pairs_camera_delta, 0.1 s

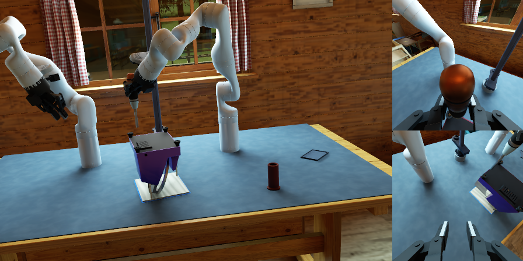R -488 -61 1352, 38 72 59, 88 -7 -48, 33. L -239 -151 1459, -48 40 78, 77 -23 59, 35. Camera 599, -8 -96 -27

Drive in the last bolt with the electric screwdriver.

R: position x=+0 y=+0 z=+0 | L: position x=+49 y=-11 z=+11 rotation rx=-0.5 ry=-5.0 rz=-1.4 grip=-33
